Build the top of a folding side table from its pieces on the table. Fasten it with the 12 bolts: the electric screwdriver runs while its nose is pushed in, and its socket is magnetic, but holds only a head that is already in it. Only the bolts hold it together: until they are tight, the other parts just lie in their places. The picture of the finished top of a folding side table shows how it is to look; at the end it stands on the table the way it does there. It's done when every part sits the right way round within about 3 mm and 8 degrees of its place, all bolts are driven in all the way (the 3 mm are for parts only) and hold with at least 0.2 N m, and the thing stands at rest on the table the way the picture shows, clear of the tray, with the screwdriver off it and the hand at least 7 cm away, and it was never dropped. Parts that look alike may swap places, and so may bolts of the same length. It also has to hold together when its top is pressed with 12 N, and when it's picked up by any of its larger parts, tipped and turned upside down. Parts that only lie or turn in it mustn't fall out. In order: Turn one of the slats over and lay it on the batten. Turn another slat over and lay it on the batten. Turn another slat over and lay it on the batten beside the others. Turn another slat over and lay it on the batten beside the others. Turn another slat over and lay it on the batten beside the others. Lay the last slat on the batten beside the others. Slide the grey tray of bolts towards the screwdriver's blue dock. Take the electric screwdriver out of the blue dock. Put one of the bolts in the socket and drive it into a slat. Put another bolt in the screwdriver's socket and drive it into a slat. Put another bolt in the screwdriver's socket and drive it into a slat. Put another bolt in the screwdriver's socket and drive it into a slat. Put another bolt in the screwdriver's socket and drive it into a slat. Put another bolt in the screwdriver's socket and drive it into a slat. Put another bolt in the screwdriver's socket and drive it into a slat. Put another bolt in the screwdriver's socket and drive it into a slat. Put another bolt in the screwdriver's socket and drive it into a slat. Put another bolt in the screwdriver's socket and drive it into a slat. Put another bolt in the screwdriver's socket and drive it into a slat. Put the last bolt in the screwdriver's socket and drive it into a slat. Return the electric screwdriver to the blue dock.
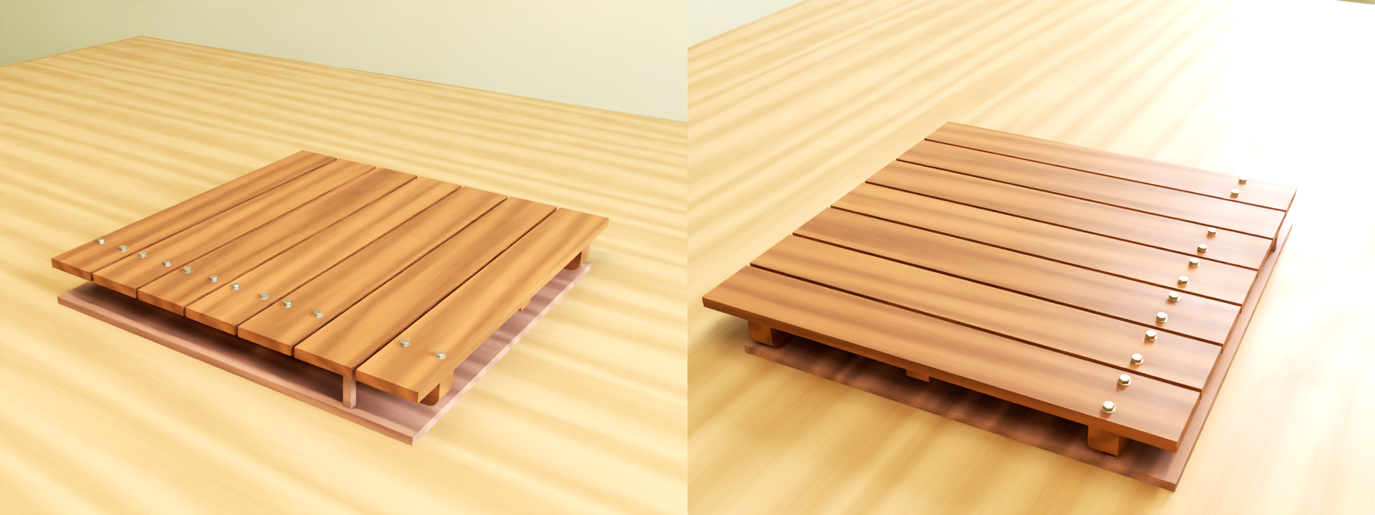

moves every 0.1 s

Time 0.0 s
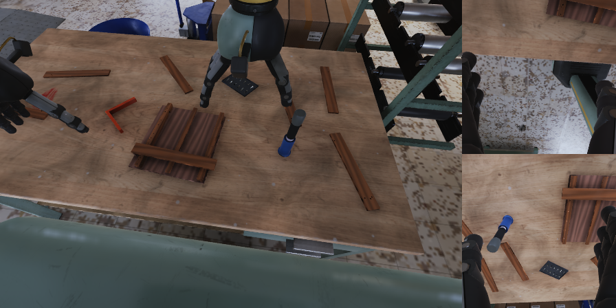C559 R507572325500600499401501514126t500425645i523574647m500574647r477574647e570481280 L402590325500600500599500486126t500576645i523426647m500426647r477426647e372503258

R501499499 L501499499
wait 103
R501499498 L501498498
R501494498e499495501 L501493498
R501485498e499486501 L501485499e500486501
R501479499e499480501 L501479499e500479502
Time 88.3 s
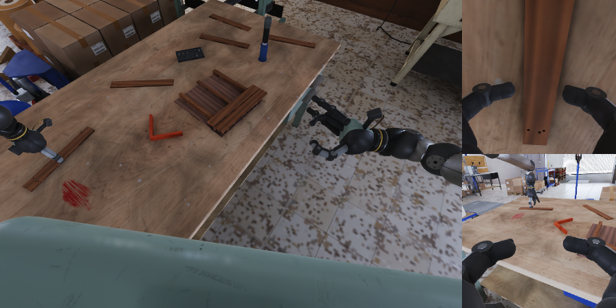C559 R552612334401500516516500599048t500467629i523603629m500532630r477603629e643571251 L332675352500600501590500456048t500533628i523397629m500468630r477397629e372570297

L501508499
L501502499
L501500498
hold
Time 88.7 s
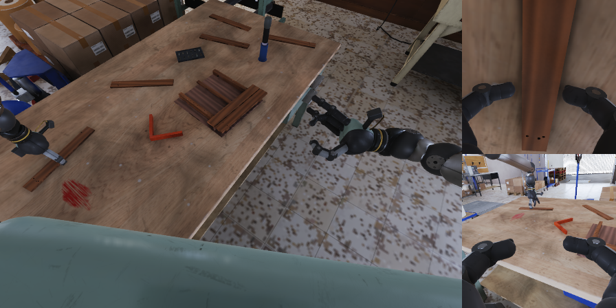C559 R552612334401500516516500599048t500467629i523603629m500532630r477603629e643571251 L332677352500600501590500456048t500533628i523397629m500468630r477397629e373572298

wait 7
L501499499
L501501499
L500503499500499501500
L500504499
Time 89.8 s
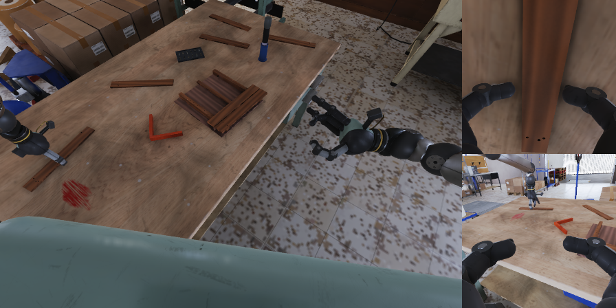C559 R552612334401500516516500599048t500467629i523603629m500532630r477603629e643571251 L332678352499600501590501457048t500533628i523397629m500468630r477397629e373573298

L501505499500500500500
L502505499
L501504499
L501499499
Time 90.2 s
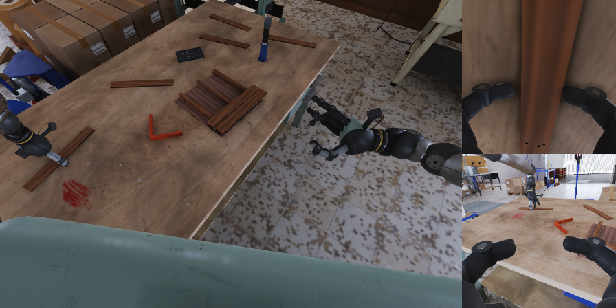C559 R552612334401500516516500599048t500467629i523603629m500532630r477603629e642571251 L332680352499600501590501457048t500534628i523397629m500468630r477397629e375575300

Lt500500501m500500501
hold
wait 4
Lt500498500m500502500
Lt500495500m500506500
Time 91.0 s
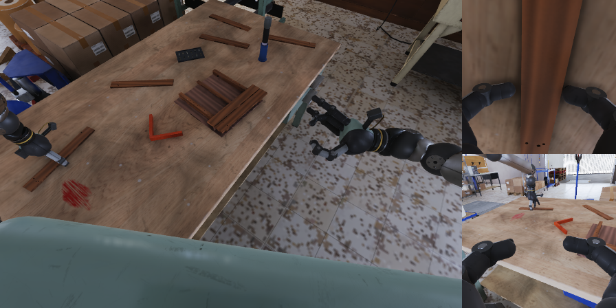C559 R552612334401500516516500599048t500467629i523603629m500532630r477603629e642571251 L332680352499600501590501457047t500534629i523397629m500468630r477397629e375574300

L501500499t500491500m500509500
Lt500489500m500511500
Lt500496499m500505498r500501501
Lt500492496i500503503m500513493r500506505
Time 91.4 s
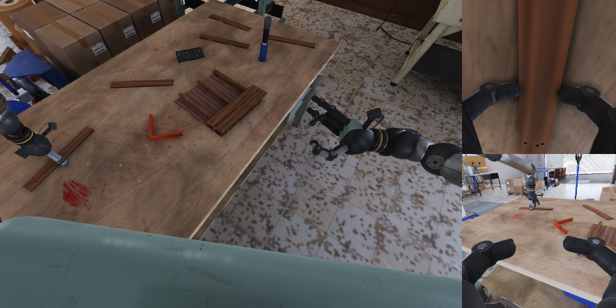C559 R552612334401500516516500599048t500467629i523603629m500532630r477603629e642571251 L332680353499600501590501457037t500528629i523397629m500474631r477397629e375574300

L500501498t500486493i500506505m500522487
Lt500485493i500508506m500523487r500506505
Lt500484493i500506505m500523488r500506505
Li500506505r500506505
